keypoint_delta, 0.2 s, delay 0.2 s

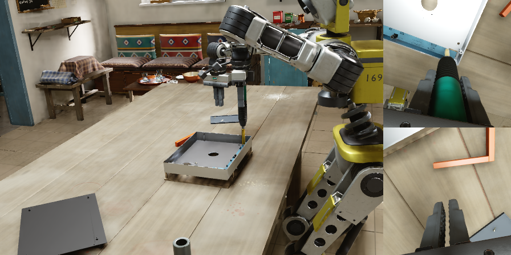R 74 495 1609, 0 100 0, -82 0 57, 7. L 145 439 1421, 0 100 0, 27 0 96, 31. Base. Camera 647, -3 34 94, 100 7 0

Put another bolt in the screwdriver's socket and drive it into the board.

R500500500503500498496500503 L500505500492499470508499530 B500500500
